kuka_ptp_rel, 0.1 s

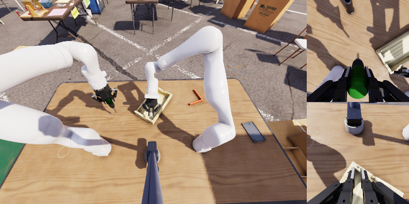R joints 19 47 -33 95 -6 65 -46, 262 2 878, -57 7 -82, 5 100 5, 12. L joints 6 -7 -13 120 -1 66 -39, 281 250 1028, 0 0 -100, 37 -93 -1, 32. Camera -90 -2 1573, 54 -2 -84, -3 -100 0

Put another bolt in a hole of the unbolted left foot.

R: PTP_REL {A1 1.96, A2 2.39, A3 0.02, A4 -4.50, A5 0.81, A6 4.41, A7 0.31}
R: GRIP(8.3)
L: PTP_REL {A1 1.08, A2 -0.64, A3 -2.42, A4 0.15, A5 -0.50, A6 0.36, A7 -5.07}
L: GRIP(0.0)
